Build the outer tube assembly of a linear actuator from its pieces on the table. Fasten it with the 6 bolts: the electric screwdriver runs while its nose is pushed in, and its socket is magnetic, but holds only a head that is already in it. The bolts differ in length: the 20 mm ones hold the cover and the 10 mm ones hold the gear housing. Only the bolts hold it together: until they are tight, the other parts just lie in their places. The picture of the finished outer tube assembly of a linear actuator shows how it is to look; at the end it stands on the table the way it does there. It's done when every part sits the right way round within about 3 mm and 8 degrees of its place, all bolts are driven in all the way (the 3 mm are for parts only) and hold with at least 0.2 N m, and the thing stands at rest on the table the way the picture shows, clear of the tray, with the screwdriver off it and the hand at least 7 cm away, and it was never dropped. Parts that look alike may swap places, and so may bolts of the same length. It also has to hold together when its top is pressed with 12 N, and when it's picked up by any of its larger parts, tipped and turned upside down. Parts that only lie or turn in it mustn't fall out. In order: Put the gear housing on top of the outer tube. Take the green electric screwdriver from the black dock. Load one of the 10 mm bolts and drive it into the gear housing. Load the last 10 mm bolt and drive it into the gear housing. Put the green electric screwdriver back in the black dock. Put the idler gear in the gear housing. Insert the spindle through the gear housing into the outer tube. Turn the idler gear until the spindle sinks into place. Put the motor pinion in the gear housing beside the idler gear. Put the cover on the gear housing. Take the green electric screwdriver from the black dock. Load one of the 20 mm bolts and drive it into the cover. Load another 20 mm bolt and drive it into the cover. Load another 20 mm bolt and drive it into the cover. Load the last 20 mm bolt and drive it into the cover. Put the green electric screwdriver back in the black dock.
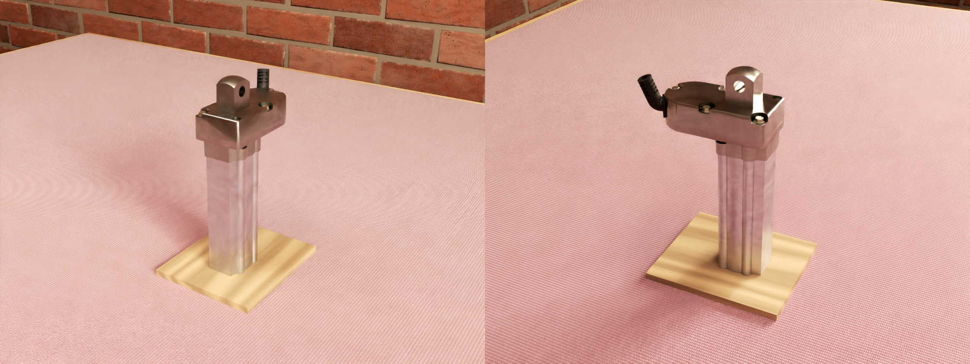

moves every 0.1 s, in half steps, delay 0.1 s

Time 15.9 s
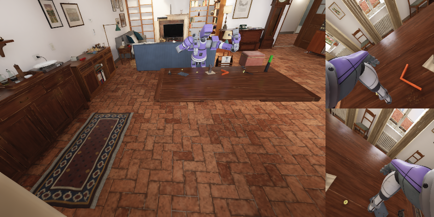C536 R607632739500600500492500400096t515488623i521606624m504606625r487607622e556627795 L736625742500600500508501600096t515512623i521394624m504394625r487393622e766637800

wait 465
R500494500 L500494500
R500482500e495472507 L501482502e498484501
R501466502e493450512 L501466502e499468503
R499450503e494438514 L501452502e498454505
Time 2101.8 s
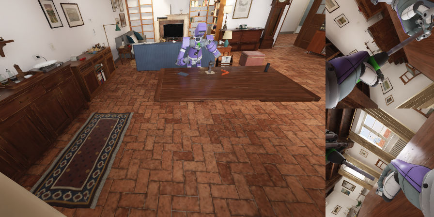C536 R614656729594492466466500406000t518541606i519553608m507544564r489542557e558691835 L607613716468512406594491467000t514461623i518453624m507460576r490461573e695649776

R502500504500516491500 L508500498502484499500
R501500502502518490500 L510500497502482499500
R503500501502514490500e548518516 L508500498502486499500
R503502501501510493500 L506500499502492499500
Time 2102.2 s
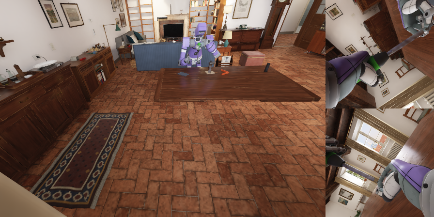C536 R614656729589486456456503410000t518541606i519553608m507544564r489542557e569696838 L609613715479512403597491478000t514461623i518453624m507460576r490461573e694650776

R501500502500506496500 L502500499502496499500
R500500500
R500500500
hold
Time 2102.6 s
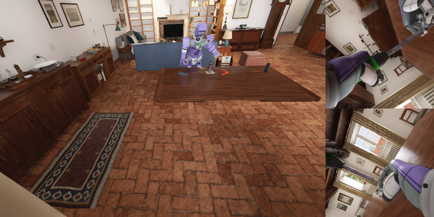C536 R615656729587484453453505412000t518541606i519553608m507544564r489542557e573697840 L609613715481513403598491480000t514461623i518453624m507460576r490461573e693650776

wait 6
Ri500497499
hold
hold
hold
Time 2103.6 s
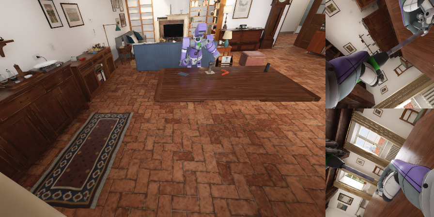C536 R615656729587484453453505412000t518540606i519552608m507544564r489542557e573697840 L609613715481513403598491480000t514461623i518453624m507460576r490461573e693650776

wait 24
Rt500505497
R500494500e487496497
R500490500498500501500
R498488501
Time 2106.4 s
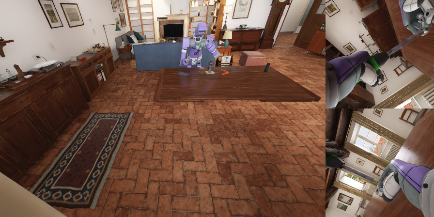C536 R615656729587484453453505412000t517540606i519552608m507544564r489542557e572697839 L609613715481513403598491480000t514461623i518453624m507460576r490461573e693650776

R498490501e484496495
R500492500
hold
hold
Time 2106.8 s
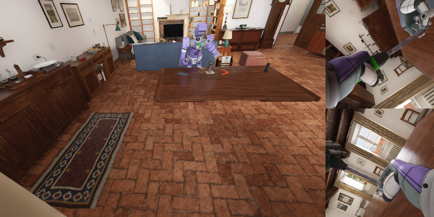C536 R614653729587484453453504412000t517540606i519552608m507544564r489542557e569696838 L609613715481513403598491480000t514461623i518453624m507460576r490461573e693650776

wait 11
R500498500
hold
R500496500
hold
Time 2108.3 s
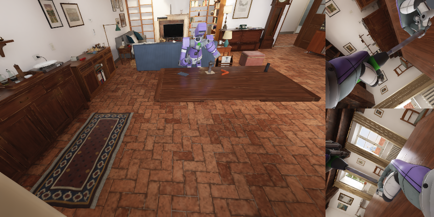C536 R614653729587484453453504412000t517540606i519552608m507544564r489542557e570696838 L609613715481513403598491480000t514461623i518453624m507460576r490461573e693650776

hold
R501498502
R501496502
hold
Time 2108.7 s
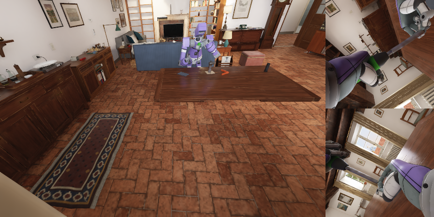C536 R614653729587484453453504412000t517541606i519552608m507544564r489542557e570696838 L609613715481513403598491480000t514461623i518453624m507460576r490461573e693650776

hold
hold
R500500500
R500502500
R500506500
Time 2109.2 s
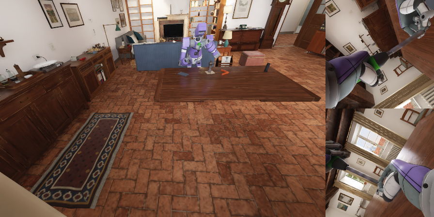C536 R614653729587484453453504412000t517541606i519552608m507544564r489542557e570696838 L609613715481513403598491480000t514461623i518453624m507460576r490461573e693649776

R500510500
R500516500
R498518501
R498514501
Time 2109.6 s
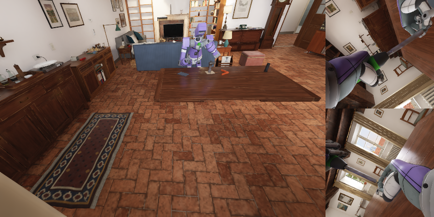C536 R614655729587484453453504412000t517541606i519552608m507544564r489542557e569696839 L609613715481513403598491480000t514461623i518453624m507460576r490461573e693650776

R500506500
Rt502504497
hold
hold
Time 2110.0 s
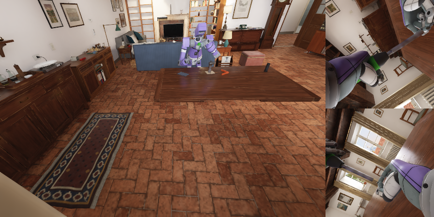C536 R614657729587484453453504412000t517541606i519552608m507544564r489542557e569696840 L609613715481513403598491480000t514461623i518453624m507460576r490461573e693650776

hold
hold
hold
hold
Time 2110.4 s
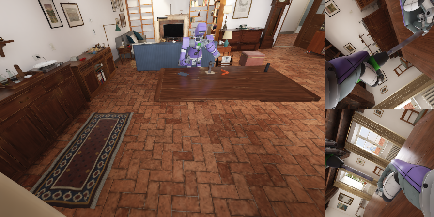C536 R614657729587484453453504412000t518540606i519552608m507544564r489542557e569696840 L609613715481513403598491480000t514461623i518453624m507460576r490461573e693650776

hold
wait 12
Rt500505497
hold
hold
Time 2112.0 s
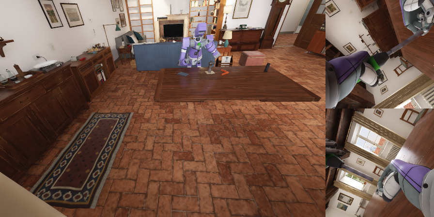C536 R614657729587484453453504412000t517540606i519552608m507544564r489542557e569696840 L609613715481513403598491480000t514461623i518453624m507460576r490461573e693650776

hold
hold
hold
hold
hold
hold
hold
hold
hold
hold
hold
hold
hold
hold
Rt501505497
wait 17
Rt502505497
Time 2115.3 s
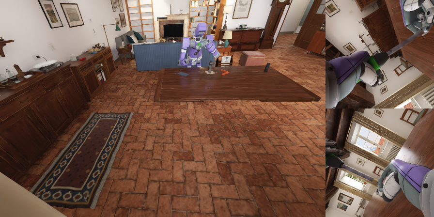C536 R614657729587484453453504412000t517541606i519552608m507544564r489542557e569696840 L609613715481513403598491480000t514461623i518453624m507460576r490461573e693650776

hold
hold
hold
hold
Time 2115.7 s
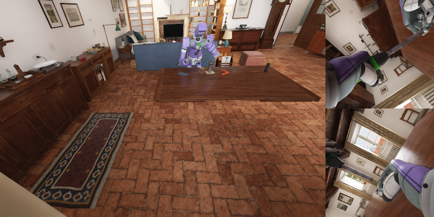C536 R614657729587484453453504412000t518541606i519552608m507544564r489542557e569696840 L609613715481513403598491480000t514461623i518453624m507460576r490461573e693650776

hold
Rt501504497
hold
hold
hold
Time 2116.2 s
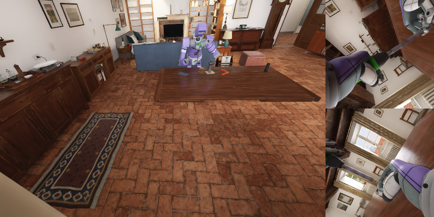C536 R614657729587484453453504412000t518541606i519552608m507544564r489542557e569696840 L609613715481513403598491480000t514461623i518453624m507460576r490461573e693650776

hold
hold
hold
hold
hold
Rt501504498
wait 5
Ri501496498
hold
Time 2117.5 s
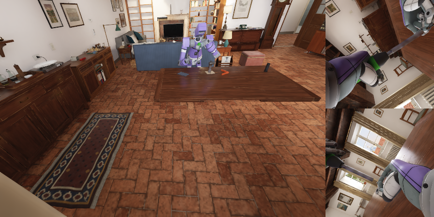C536 R614657729587484453453504412000t518541606i519553608m507544564r489542557e569696840 L609613715481513403598491480000t514461623i518453624m507460576r490461573e693650776

hold
Rt500504498
hold
hold
